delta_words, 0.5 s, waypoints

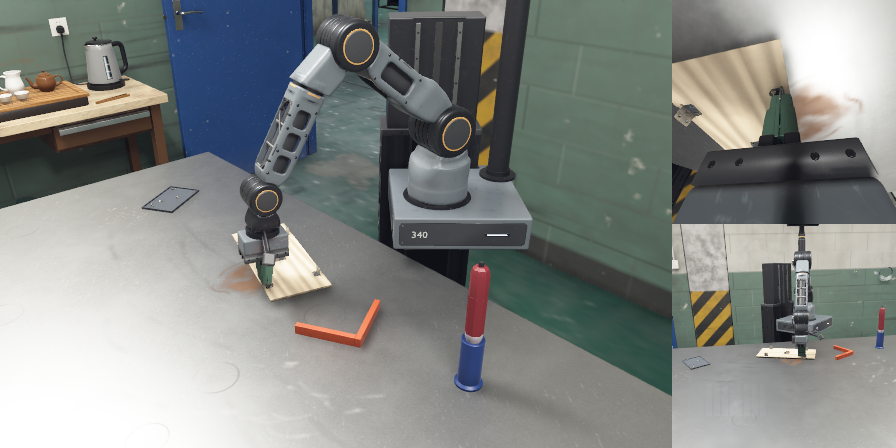R -163 687 1069, -3 100 -2, -92 -4 -40, 0. Base. Camera 1477, -1 47 88, 100 2 0

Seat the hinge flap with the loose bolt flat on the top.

R right 1 down 2 tipaway 0 open 1 B500500500
